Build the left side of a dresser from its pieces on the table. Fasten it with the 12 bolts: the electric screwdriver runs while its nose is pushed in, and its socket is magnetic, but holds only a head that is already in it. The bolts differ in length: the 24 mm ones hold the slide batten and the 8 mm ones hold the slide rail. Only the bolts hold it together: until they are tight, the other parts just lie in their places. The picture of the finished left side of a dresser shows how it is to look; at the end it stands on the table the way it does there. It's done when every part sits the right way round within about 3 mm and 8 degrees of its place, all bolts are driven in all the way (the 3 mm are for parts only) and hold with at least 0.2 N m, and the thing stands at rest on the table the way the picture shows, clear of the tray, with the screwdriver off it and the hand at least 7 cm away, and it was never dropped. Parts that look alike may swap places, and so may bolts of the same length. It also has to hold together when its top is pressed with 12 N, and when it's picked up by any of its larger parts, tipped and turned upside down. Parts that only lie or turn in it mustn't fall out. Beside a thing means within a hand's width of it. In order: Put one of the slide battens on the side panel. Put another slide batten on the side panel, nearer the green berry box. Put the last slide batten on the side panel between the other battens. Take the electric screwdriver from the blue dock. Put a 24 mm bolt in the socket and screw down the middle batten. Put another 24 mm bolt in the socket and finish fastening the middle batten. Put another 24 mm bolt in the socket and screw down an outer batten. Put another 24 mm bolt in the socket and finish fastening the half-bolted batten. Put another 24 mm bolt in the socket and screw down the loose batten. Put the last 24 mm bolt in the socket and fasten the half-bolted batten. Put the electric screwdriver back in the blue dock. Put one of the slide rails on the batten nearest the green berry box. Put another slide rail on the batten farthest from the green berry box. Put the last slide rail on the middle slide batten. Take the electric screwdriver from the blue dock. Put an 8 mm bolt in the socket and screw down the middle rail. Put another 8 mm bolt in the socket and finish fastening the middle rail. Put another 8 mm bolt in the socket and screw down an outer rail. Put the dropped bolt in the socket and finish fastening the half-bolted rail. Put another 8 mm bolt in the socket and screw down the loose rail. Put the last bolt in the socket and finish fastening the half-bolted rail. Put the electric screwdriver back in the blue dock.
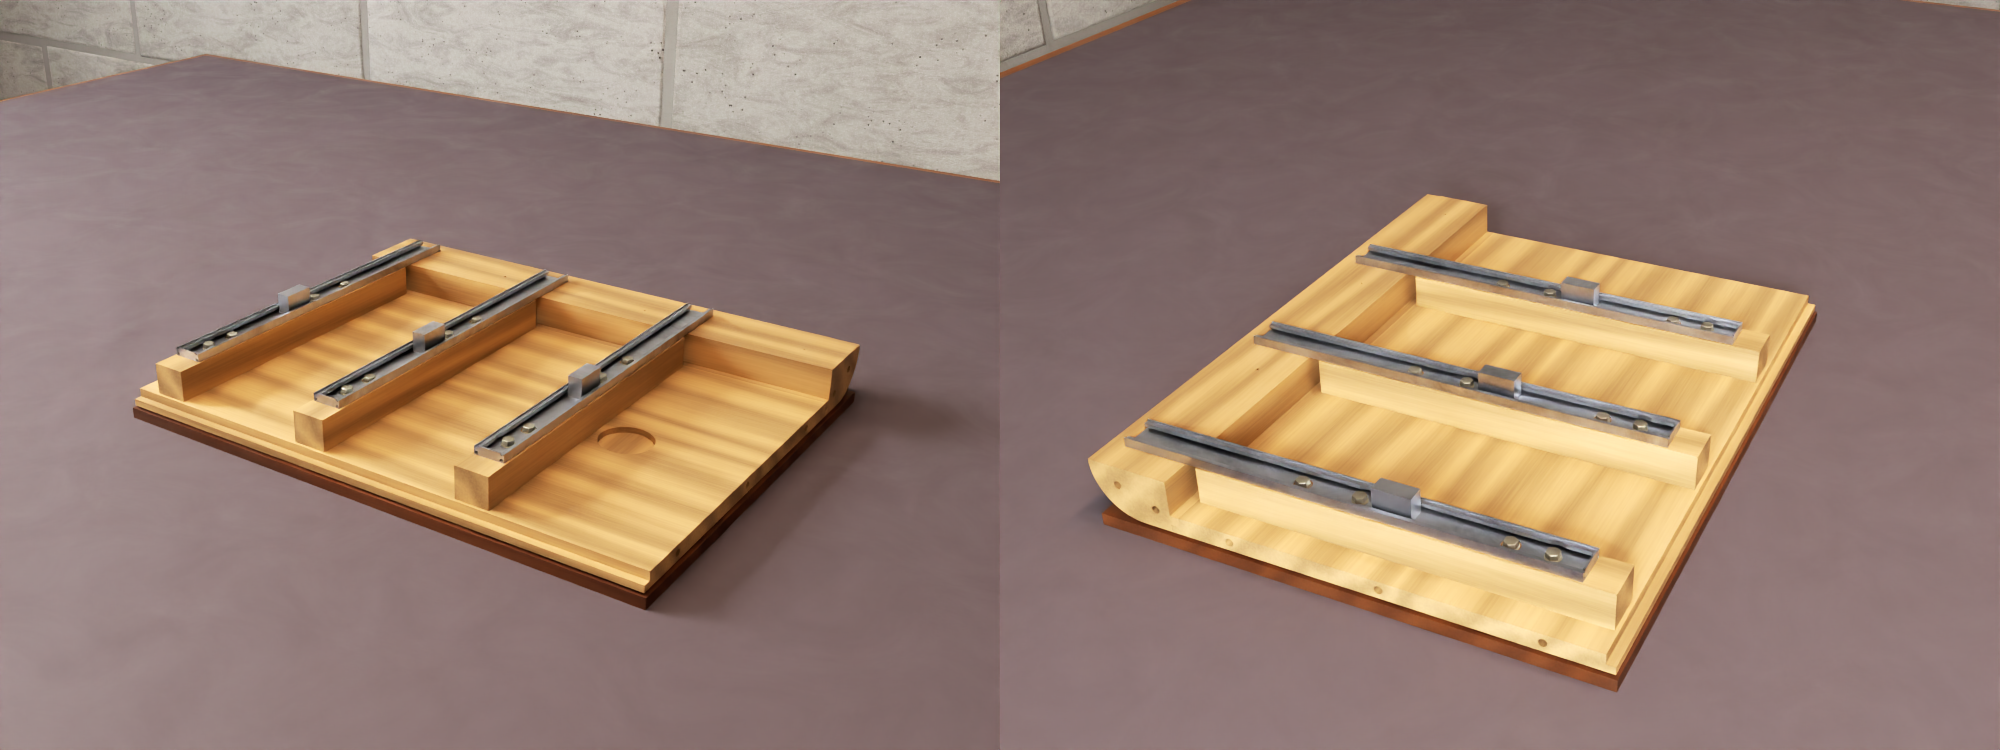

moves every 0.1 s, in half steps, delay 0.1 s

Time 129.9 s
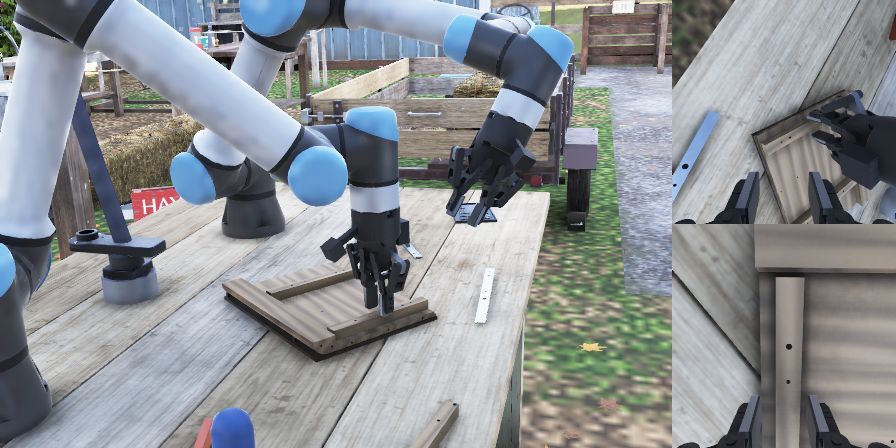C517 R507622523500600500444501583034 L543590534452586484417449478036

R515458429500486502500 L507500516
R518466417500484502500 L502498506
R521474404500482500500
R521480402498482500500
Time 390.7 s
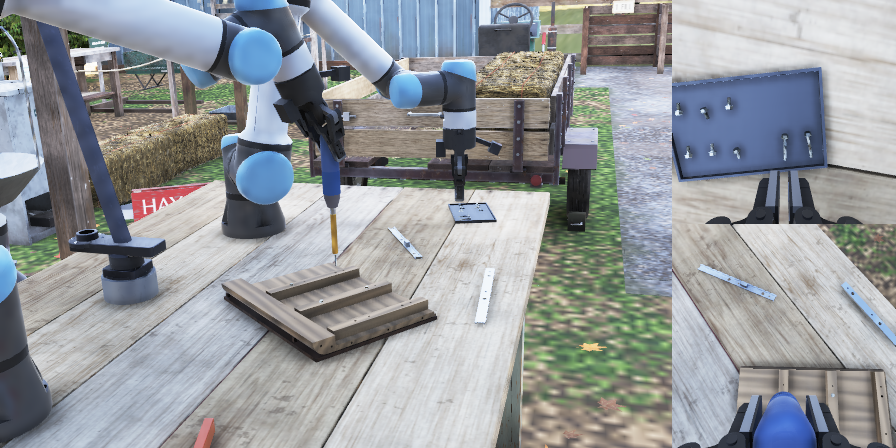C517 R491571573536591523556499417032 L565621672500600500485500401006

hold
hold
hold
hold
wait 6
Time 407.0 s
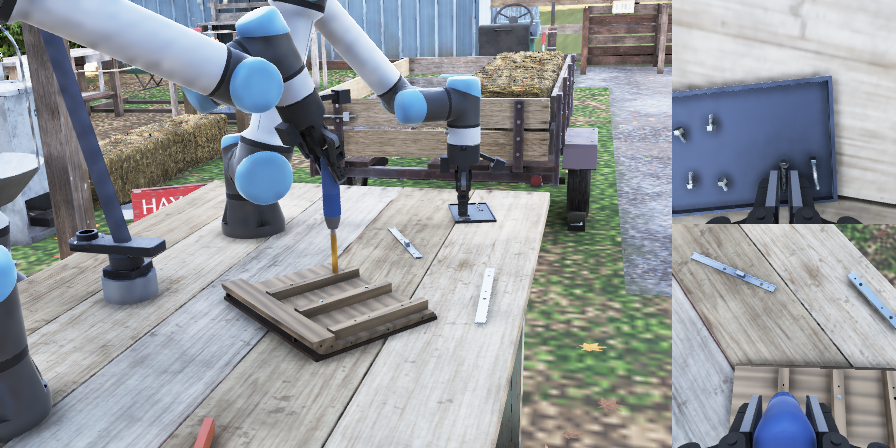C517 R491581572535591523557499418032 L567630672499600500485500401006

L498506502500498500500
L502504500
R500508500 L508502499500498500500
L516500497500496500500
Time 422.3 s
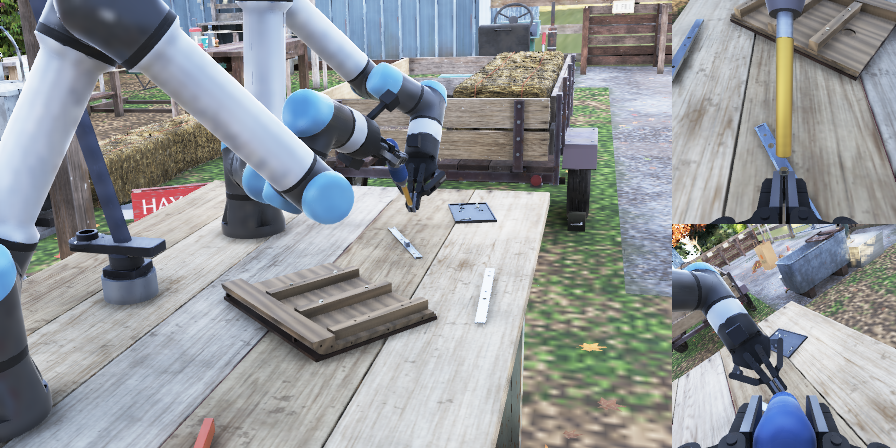C517 R521578597554541574561541432032 L533614632476570433406500533002

R503506508
R505506508
R502504506
R502506506
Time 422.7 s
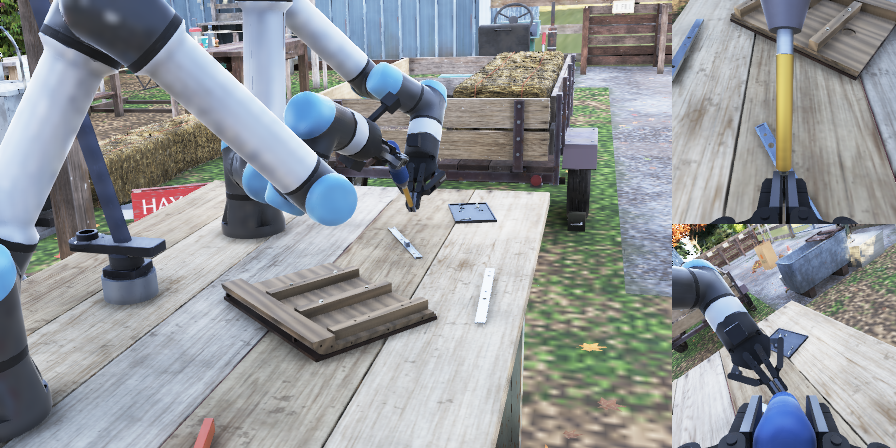C517 R522579598554541574561541433032 L533614633477571433406500533002

hold
R500506506
R500506506
hold
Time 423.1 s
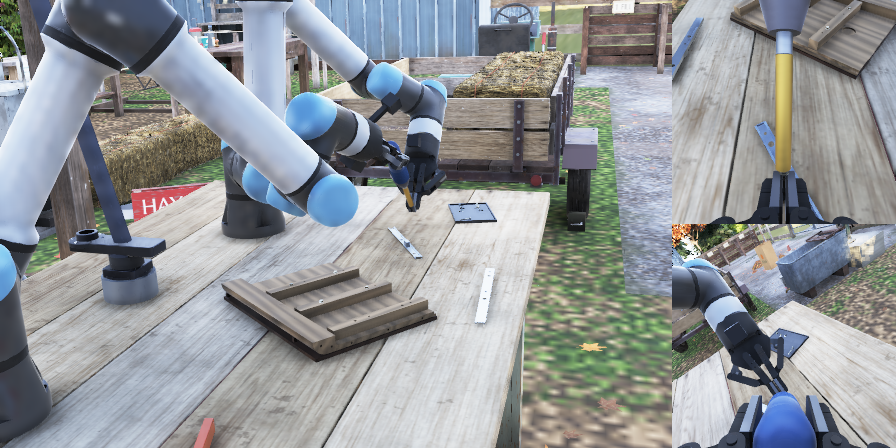C517 R522580599554540574561541433032 L533614633477571433406500533002

R502506504
R502508504
R500508506
hold
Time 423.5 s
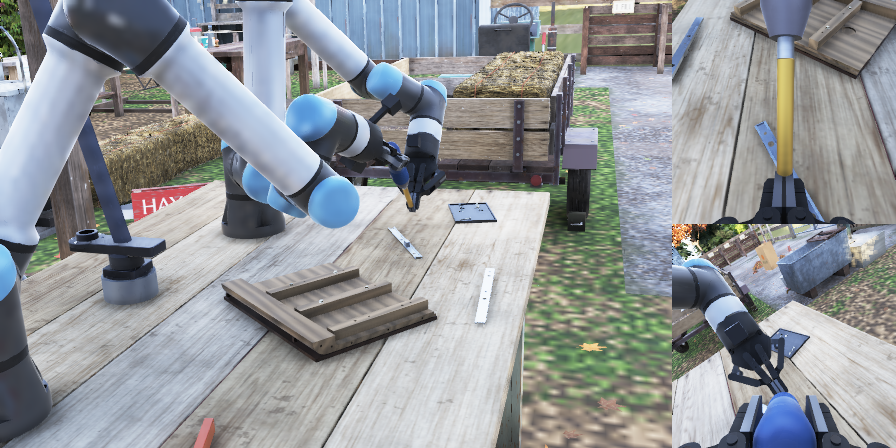C517 R522580599554540574562541433031 L533614633477571433406500533000

hold
L500496496498500500500
R500502502
R500500500
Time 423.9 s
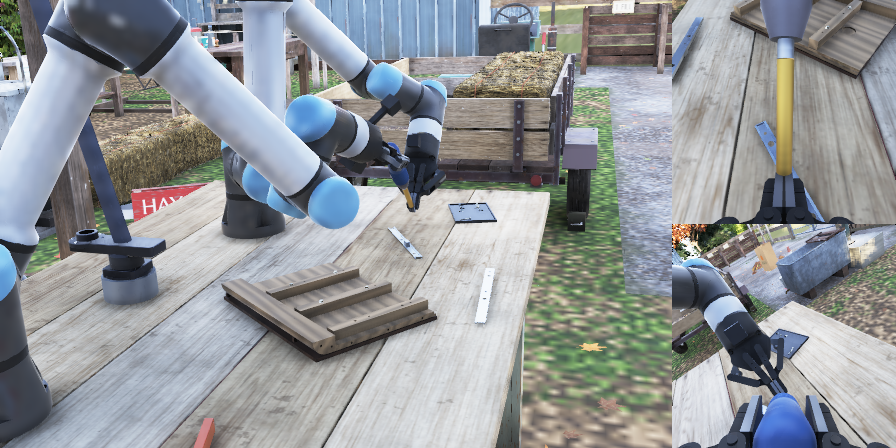C517 R522580600554540574562541433031 L533614633476571434406500533000

R500498498 L498498498
R498498498
hold
R500498500
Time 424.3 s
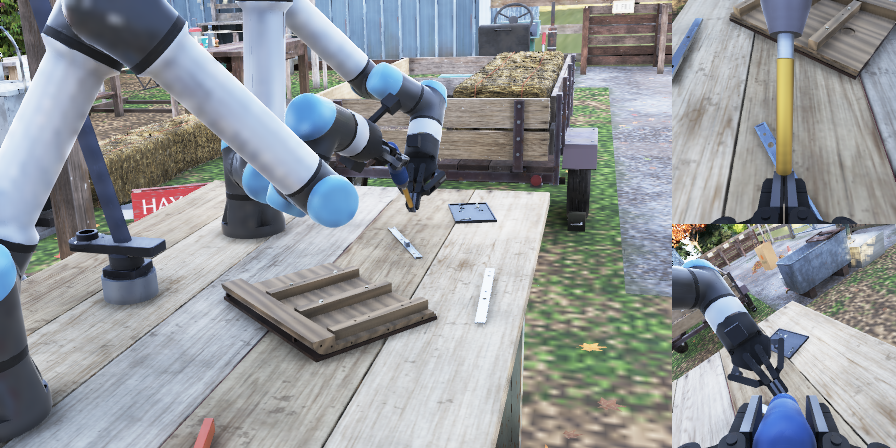C517 R522580599554540574561541433032 L533614633476571433406500533002

hold
hold
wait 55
L500500498500500500514
L500500498500500500508
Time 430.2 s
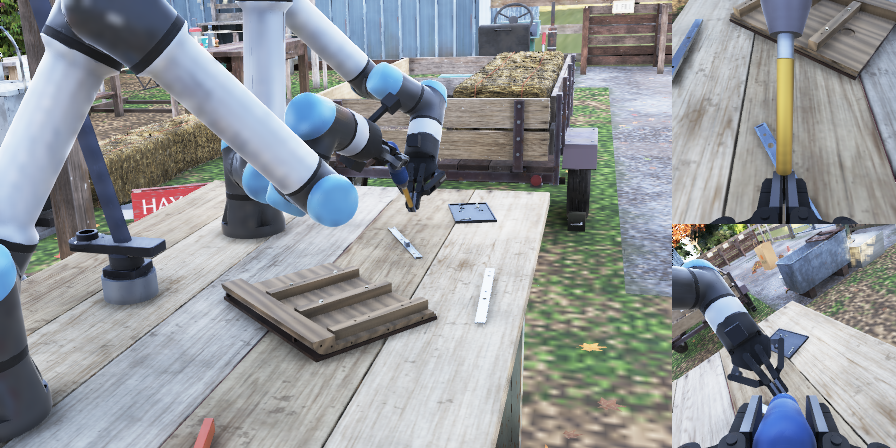C517 R522579599554540574561541433032 L533614632476571433406500533002

L500500500
hold
L500498504
L503492508
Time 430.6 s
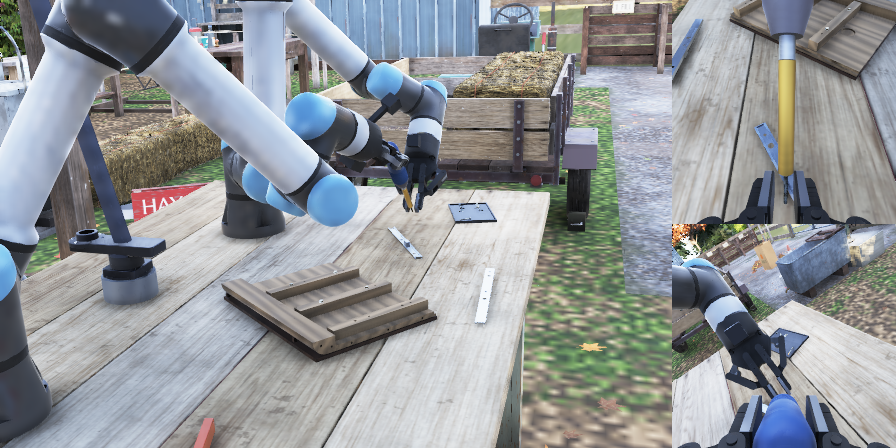C517 R522580599554541574561541432032 L533614633476570433406500533014

R500496496 L507484516502496502500
R497494492 L514480525504488504500
R495488482498500500500 L520482531511476507500
R490482469494500502500 L526484532515462511500
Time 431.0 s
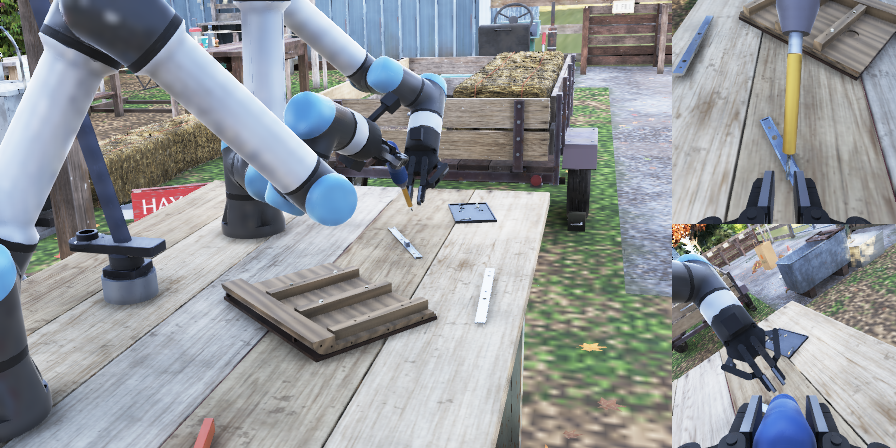C517 R521579598554541574561541432032 L535611637479572434404497527014

R486474449488500505500 L530488532519452515500
R483468431482500507500 L532494532521446517500
R480464417478500508500 L534496532523442516494
R476466411476500508500 L534500532525440518500
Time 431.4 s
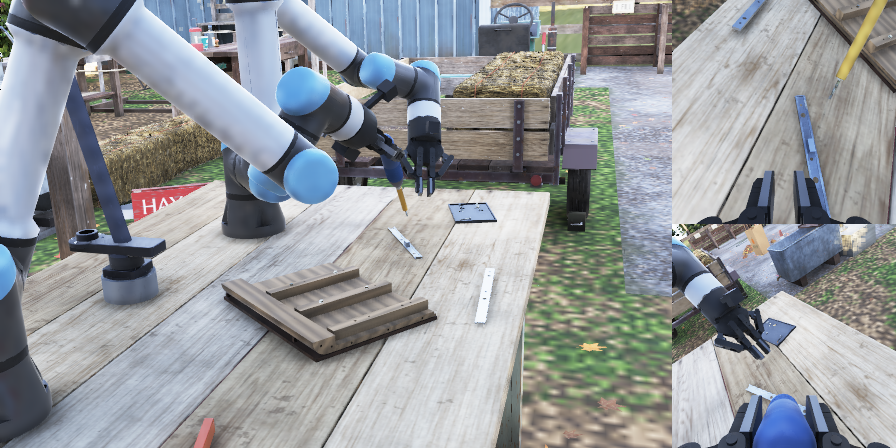C517 R517572583552552568560535428032 L543609645496581441403483483013

R476470409475500510500 L532502532525440518500
R475474405473500510500 L534504532525438516500
R475476403473500510500 L534508534525438516500
R473482404473500510500 L532514532525440516500
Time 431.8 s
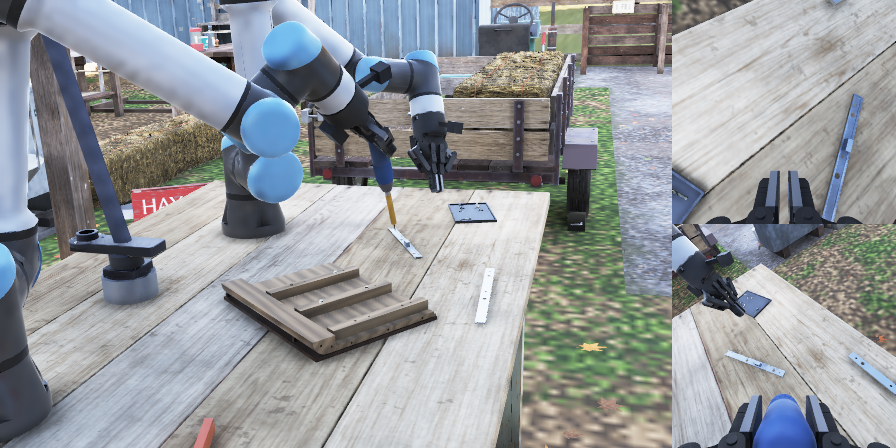C517 R512567563547567557558525422032 L550610652507590458424478439006

R471484402473500510500 L532518532527440518500
R471490404473502510500 L532522530525440518500
R473494402473502510500 L530526532525440516500
R473498398473500510500 L530528532527440516500
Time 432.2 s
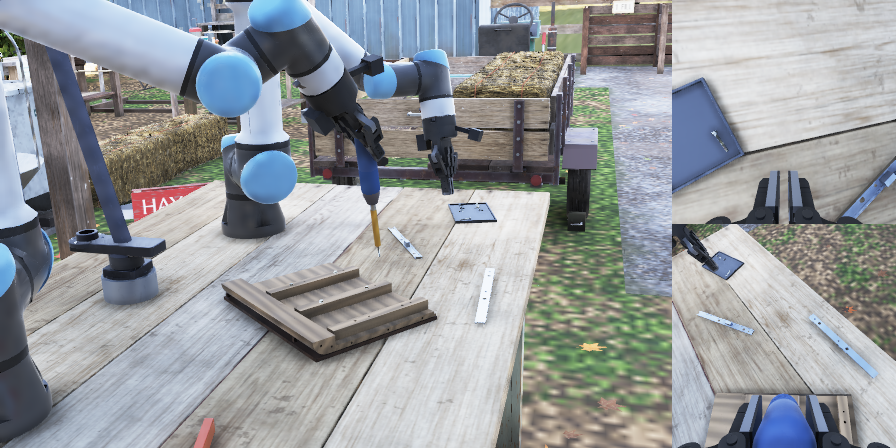C517 R506565544543579544556514419032 L557614658508597476456482412006

R473504400473500510500 L530528530525444516500
R478510409474500508500 L526526526521452515500
R483516429478500508500 L522522523517462511500
R489520451484500505500 L515516515513474507500
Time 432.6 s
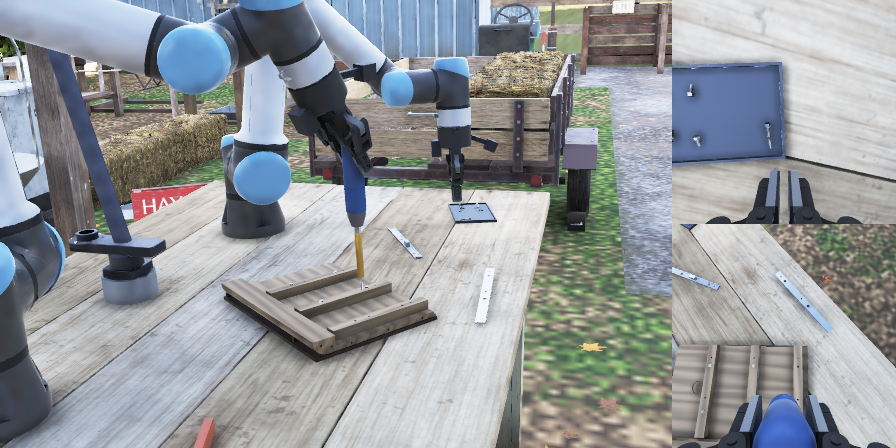C517 R500567524538588528556503417032 L563619664502600495495495400006

R492522470490500503500 L509508507508486503500
R497518488
R500512498
L500500500500500500500
